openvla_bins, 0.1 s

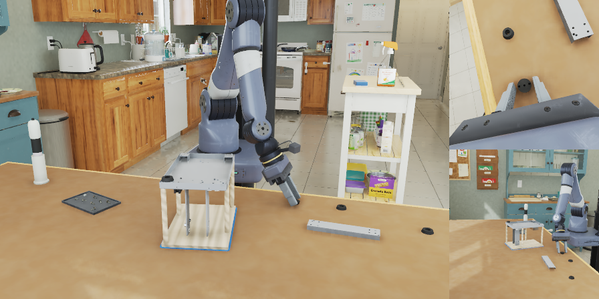R 201 141 1195, 48 87 7, -34 26 -90, 38. Base. Camera 484, 0 -96 -28

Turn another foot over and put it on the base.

127 128 128 128 128 128 89 128 128 128
